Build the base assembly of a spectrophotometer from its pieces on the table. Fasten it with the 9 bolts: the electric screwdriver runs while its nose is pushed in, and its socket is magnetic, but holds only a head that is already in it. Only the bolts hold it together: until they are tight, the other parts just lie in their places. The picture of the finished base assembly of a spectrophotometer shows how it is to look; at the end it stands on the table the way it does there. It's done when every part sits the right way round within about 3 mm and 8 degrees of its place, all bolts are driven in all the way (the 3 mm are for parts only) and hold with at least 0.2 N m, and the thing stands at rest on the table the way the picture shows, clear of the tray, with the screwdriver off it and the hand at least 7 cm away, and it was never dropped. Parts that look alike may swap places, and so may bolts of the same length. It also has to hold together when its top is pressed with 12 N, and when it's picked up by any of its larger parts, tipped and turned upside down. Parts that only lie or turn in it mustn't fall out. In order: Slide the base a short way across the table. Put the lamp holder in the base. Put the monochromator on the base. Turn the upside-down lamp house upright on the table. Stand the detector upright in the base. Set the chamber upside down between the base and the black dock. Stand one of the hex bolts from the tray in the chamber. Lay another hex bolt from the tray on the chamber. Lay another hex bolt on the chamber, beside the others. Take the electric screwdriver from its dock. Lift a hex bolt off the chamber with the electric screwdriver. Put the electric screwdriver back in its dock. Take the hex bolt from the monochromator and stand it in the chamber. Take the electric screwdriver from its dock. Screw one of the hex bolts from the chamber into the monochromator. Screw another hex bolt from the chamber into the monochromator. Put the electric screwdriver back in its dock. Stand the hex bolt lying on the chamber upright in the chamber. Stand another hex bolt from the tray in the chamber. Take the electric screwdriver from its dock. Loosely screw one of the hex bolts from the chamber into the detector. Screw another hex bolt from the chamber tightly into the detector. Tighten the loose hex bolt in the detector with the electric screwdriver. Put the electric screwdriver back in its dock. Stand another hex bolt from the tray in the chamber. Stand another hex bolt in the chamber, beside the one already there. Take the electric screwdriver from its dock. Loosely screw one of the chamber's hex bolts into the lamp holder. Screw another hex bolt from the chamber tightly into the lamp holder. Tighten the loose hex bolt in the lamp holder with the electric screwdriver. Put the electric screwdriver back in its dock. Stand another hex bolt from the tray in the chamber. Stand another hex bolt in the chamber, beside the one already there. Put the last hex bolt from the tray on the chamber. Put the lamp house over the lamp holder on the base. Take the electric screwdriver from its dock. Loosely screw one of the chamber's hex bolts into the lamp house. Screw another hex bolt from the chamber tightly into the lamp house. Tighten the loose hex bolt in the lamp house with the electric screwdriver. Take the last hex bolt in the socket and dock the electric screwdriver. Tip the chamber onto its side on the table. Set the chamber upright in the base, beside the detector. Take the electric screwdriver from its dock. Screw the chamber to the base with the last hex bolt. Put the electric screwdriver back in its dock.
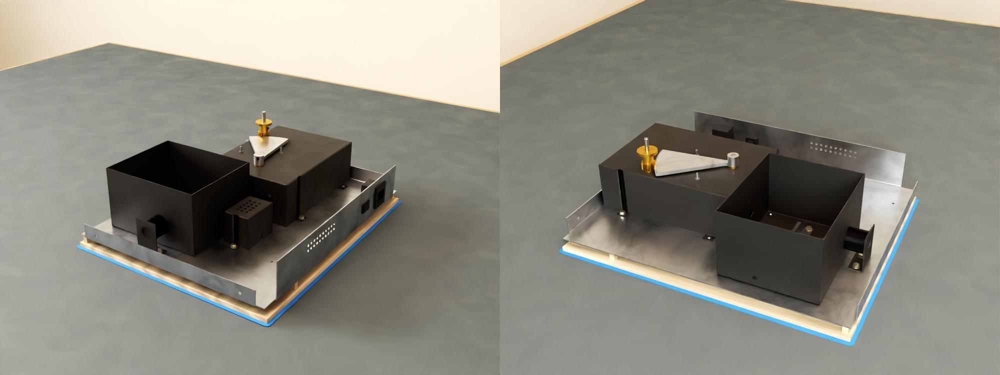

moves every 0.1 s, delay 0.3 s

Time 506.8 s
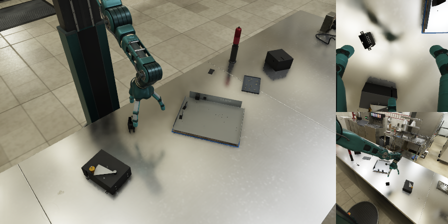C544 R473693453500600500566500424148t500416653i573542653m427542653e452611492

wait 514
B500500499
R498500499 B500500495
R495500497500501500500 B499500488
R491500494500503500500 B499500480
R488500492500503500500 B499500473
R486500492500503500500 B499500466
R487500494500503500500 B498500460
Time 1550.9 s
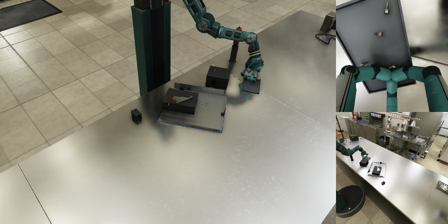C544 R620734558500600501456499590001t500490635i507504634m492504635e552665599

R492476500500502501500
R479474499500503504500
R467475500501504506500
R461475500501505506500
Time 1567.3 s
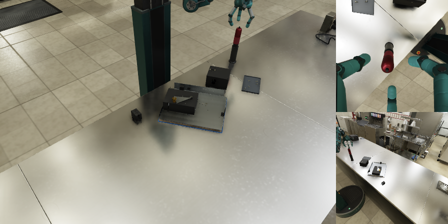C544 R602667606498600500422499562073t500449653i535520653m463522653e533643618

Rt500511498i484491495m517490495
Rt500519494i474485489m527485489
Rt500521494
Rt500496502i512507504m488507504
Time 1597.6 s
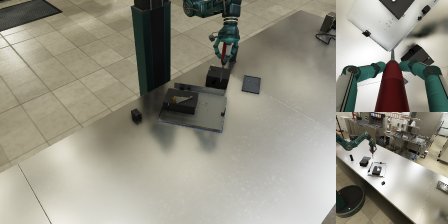C544 R566666509500600501505499600028t500478652i521512651m481511652e534632578

R501488455499495499500i469479477m531478477
R501490463499496499500i469479477m531478477
R501492473499496500500i469479477m531478477
R500495485i469479477m531478477
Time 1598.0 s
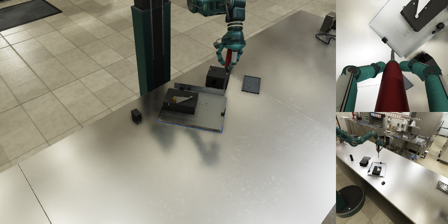C544 R566661487500600501496499600028t500478652i521512651m481511652e537620562

Ri469479477m531478477
R501498501i469479477m531478477
R501498501i469479477m531478477
Ri469479477m531478477
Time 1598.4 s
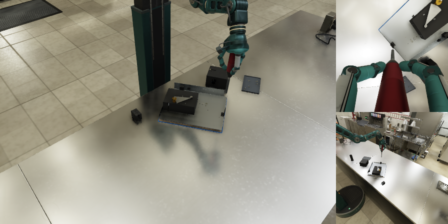C544 R566659479500600500492500600028t500478652i521512651m481511652e537613556

Ri469479477m531478477
R500500500i469479477m531478477
R500506501i469479477m531478477e500507500
R500514501i469479477m531478477e500516500
R500521501i469479477m531478477e500523500
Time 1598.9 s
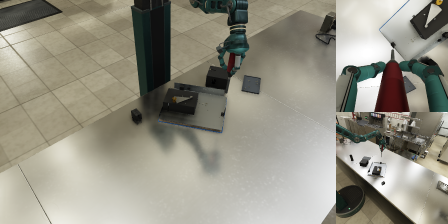C544 R566659479500600500492500600028t500478652i521512651m481511652e537613556

R500522500i469479477m531478477e500525500
R500522500i469479477m531478477e500524500
R500517500i469479477m531478477e500520500
R500509501i469479477m531478477
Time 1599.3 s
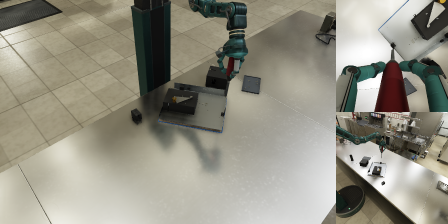C544 R566666479500600500492500600028t500478652i521512651m481511652e537622556

Ri469479477m531478477
Ri469479477m530478477
Ri469479477m530478477
Ri469479477m530478477
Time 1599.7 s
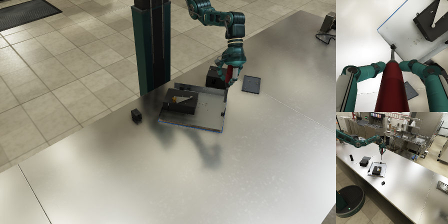C544 R566673479500600500492500600028t500478652i521512651m481511652e537627556

Ri469479477m530478477
R500500500i469479477m530478477
R500508500i469479477m530478477
R500518500i469479477m530478477
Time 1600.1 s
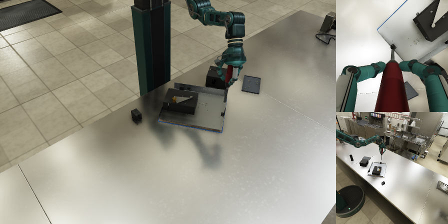C544 R566673480500600500492500600028t500478652i521512651m481511652e537627556

R499522501i469479477m530478477
R499520501i469479477m530478477
R500516500i469479477m530478477
R500513500i469479477m530478477
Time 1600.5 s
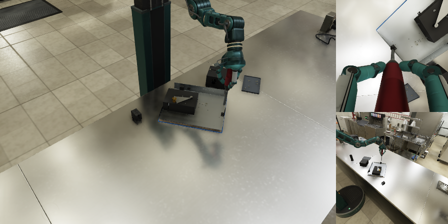C544 R566680480500600500492500600028t500478652i521512651m481511652e537628557

R500511500i469479477m530478477
R500510501i469479477m530478477
R500506500i469479477m530478477
Ri469479477m530478477
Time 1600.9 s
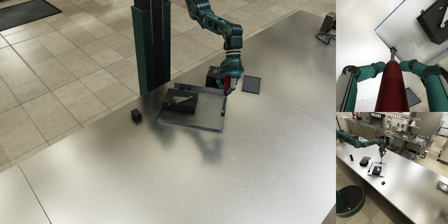C544 R566687479500600500492500600028t500478652i521512651m481511652e537628557

Ri469479477m530478477
Ri470479478m530478477
Ri470479478m530478477
Ri470479478m530478477
Ri470479477m530478477
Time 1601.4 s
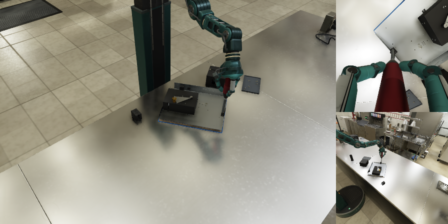C544 R566688479500600500492500600028t500478652i521512651m481511652e537628557

Ri470479477m530478477
Ri470479478m530478477
Ri470479478m530478477
Ri470479478m530478477
Ri470479478m530478477
Ri470479478m530478477
Ri470479478m530478477
Ri470479478m530478477
Ri470479478m530478477
Ri470479478m530478477
Ri470479478m530478477
Ri470479478m530478477
Ri470479478m530478477
Ri470479478m530478477
Ri470479478m530478477
Ri470479478m530478477
Ri470479478m530478477
Ri470479478m530478477
Ri470479478m530478477
Ri470479478m530478477
Ri470479478m530478477
Ri470479478m530478477
Ri470479478m530478477
Ri470479478m530478477
Ri470479478m530478477
Ri470479478m530478477
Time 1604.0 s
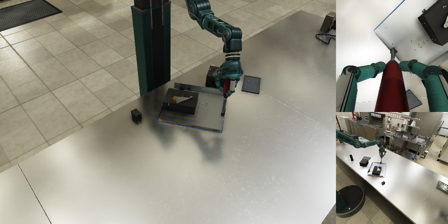C544 R566688479500600500492500600028t500478652i521512651m481511652e537628557

Ri470479478m530478477
Ri470479478m530478477
Ri470479478m530478477
Ri470478478m530478477
Ri470478478m530478477
Ri470478478m530478477
Ri470478478m530478477
Ri470478478m530478477
Ri470478478m530478477
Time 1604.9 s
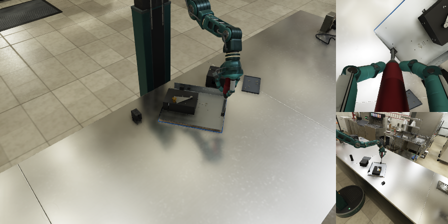C544 R566688479500600500492500600028t500478652i521512651m481511652e537628557

Ri470478478m530478477
Ri470478478m530478477
Ri470478478m530478477
Ri470478478m530478477
Ri470478478m530478477
Ri470478478m530478477
Ri470478478m530478477
Ri470478478m530478477
Ri470478478m530478477
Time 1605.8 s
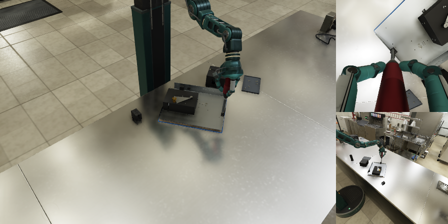C544 R566688479500600500492500600028t500478652i521512651m481511652e537628557

Ri470478478m530478477
Ri470478478m530478477
Ri470478478m530478477
Ri470478478m530478477
Ri470478478m530478477
Ri470478478m530478477
Ri470478478m530478477
Ri470478478m530478477
Ri470478478m530478477
Ri470478478m530478477
Ri470478478m530478477
Ri470478478m530478477
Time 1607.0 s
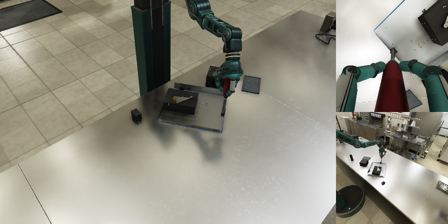C544 R566688479500600500492500600028t500478652i521512651m481511652e537628557

Ri470478478m530478477
Ri470478478m530478477
Ri470478478m530478477
Ri470478478m530478477
Ri470478478m530478477
Ri470478478m530478477
Ri470478478m530478477
Ri470478478m530478477
Rt500527486i470478478m530478477
Ri470478478m530478477
Ri470478478m530478477
Ri470478478m530478477
Ri470478478m530478477
Ri470478478m530478477
Ri470478478m530478477
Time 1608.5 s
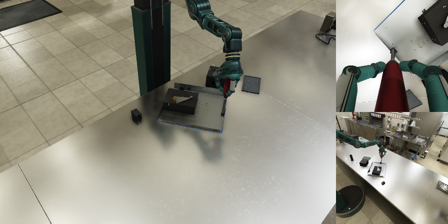C544 R566688479500600500492500600028t500478652i521512651m481511652e537628557

Ri470478478m530478477
Ri470478478m530478477
Ri470478478m530478477
Ri470478478m530478477
Ri470478478m530478477
Ri470478478m530478477
Ri470478478m530478477
Ri470478478m530478477
Ri470478478m530478477
Ri470478478m530478477
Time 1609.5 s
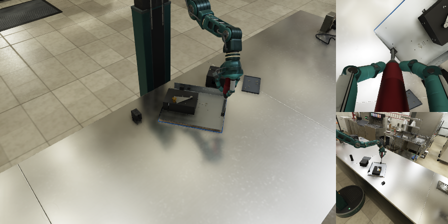C544 R566688479500600500492500600028t500478652i521512651m481511652e537628557

Ri470478478m530478477
Ri470478478m530478477
Rt500527485i470478478m530478477
Ri470478478m530478477
Ri470478478m530478477
Ri470478478m530478477
Ri470478478m530478477
Ri470478478m530478477
Ri470478478m530478477
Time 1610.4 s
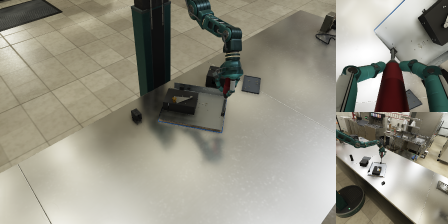C544 R566688479500600500492500600028t500478652i521512651m481511652e537628557

Ri470478478m530478477
Ri470478478m530478477
Ri470478478m530478477
Ri470478478m530478477
Ri470478478m530478477
Ri470478478m530478477
Ri471478478m530478477
Ri471478478m530478477
Ri471478478m530478477
Ri471478478m530478477
Ri471478478m530478477
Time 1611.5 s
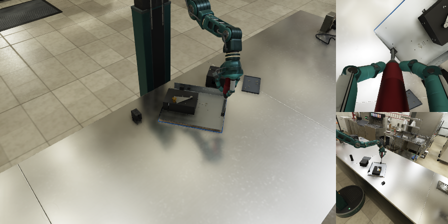C544 R566688479500600500492500600028t500478652i521512651m481511652e537628557

Ri471478478m530478477
Ri471478478m530478477
Ri471478478m530478477
Ri471478478m530478477
Ri471478478m530478477
Ri471478478m530478477
Ri471478478m530478477
Ri471478478m530478477
Ri471478478m530478477
Ri471478478m530478477
Ri471478478m530478477
Ri471478478m530478477
Ri471478478m530478477
Ri471478478m530478477
Ri471478478m530478477
Ri471478478m530477477
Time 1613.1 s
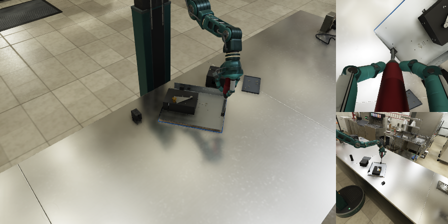C544 R566688479500600500492500600028t500478652i521512651m481511652e537628557

Ri471478478m530477477
Ri471478478m530477477
Ri471478478m530478477
Ri471478478m530478477
Ri471478478m530477477
Ri471478478m530477477
Ri471478478m530477477
Ri471478478m530477477
R500500501i471478478m530477477
R500503503499500499500i471478478m530477477
R501506505i471478478m530477477
R501506505i471478478m530477477
R500504503i471478478m530477477
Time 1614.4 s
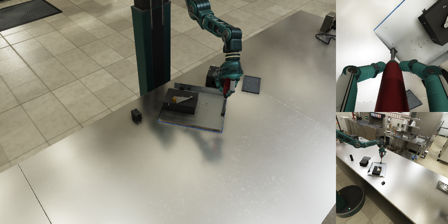C544 R566689480500600499492501600028t500478652i521512651m481511652e537629558

R499503501i471478478m530477477
R499502500i471478478m530477477
R500500500i471478478m530477477
Ri471478478m530477477
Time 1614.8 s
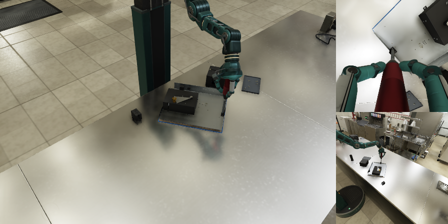C544 R566692481501600499492501600028t500478652i521512651m481511652e536630559

Ri471478478m530477477
Ri471478478m530477477
Ri471478478m530477477
Ri471478478m530477477
Ri471478478m529477477
R500500500i471478478m529477477
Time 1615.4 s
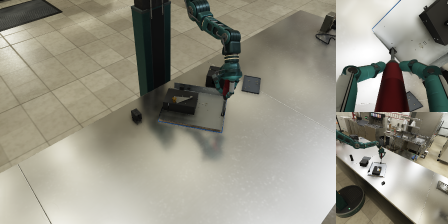C544 R567692481501600499492501600028t500478652i521512651m481511652e536630559

R500501500i471478478m529477477
R500502500i471478478m529477477
R500502500i471478478m529477477
R500501501i471478478m529477477
Ri471478478m529477477
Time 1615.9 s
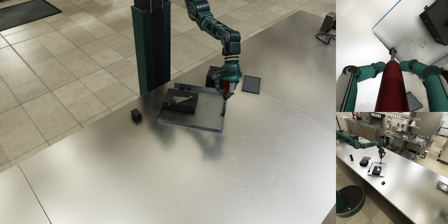C544 R567693481501600499492501600028t500478652i521512651m481511652e536630559

Ri471478478m529477477
Ri471478478m529477477
Ri471478478m529477477
Ri471478478m529477477
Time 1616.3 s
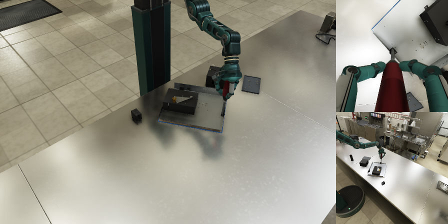C544 R567694481501600499492501600028t500478652i521512651m481511652e536630559

Ri471478478m529478477
Ri471478478m529478477
Ri471478478m529478477
R500500500i471478478m529478477
Ri471478478m529478477
Ri471478478m529478477
Ri471478478m529478478
Ri471478478m529478478
Ri471478478m529478478
Ri471478478m529478477
Ri471478478m529478478
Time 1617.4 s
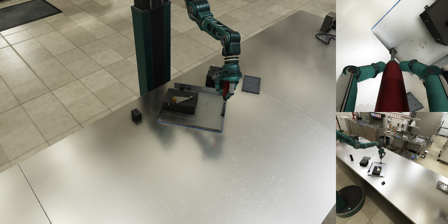C544 R567694481501600499492501600028t500478652i521512651m481511652e536630559

Ri471478478m529478478
Ri471478478m529478478
Ri471478478m529478478
Ri471478478m529478478
Ri471478478m529478478
Ri471477478m529478478
Ri471477478m529478478
Ri471477478m529478478
Ri471477478m529478478
Ri471477478m529478478
Ri471477478m529478478
Ri471477478m529478478
Ri471477478m529478478
Ri471477478m529478478
Ri471477478m529478478
Ri471477478m529478478
Ri471477478m529478478
Ri471477478m529478478
Ri471477478m529478478
Ri471477478m529478478
Ri471477478m529478478
Ri471477478m529478478
R500499500i471477478m529478478
R500497500i471477478m529478478
R499496499i471477478m529478478
R499497498i471477478m529478478
R500498498i471477478m529478478
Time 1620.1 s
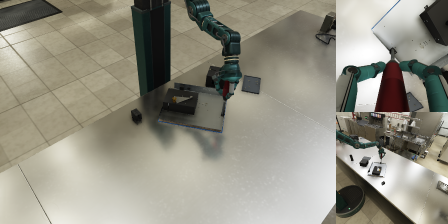C544 R566694481501600499492501600028t500478652i521512651m481511652e536630559

R500498499i471477478m529478478
Ri471477478m529478478
Ri471477478m529478478
Ri471477478m529478478
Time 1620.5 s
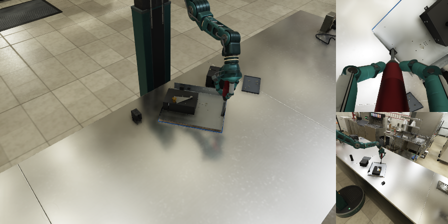C544 R566693480501600499492501600028t500478652i521512651m481511652e536629558

Ri471477478m529478478
Ri471477478m529478478
R500499500i471477478m529478478
R500500500i471477478m529478478
R501501500i471477478m529478478
R501501500i471477478m529478478
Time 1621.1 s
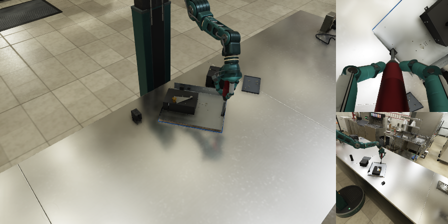C544 R566693480501600499492501600028t500478652i521512651m481511652e536629558

R500500500i471477478m529478478
Ri471477478m529478478
R499501501500500499500i471477478m529478478
Ri471477478m529478478
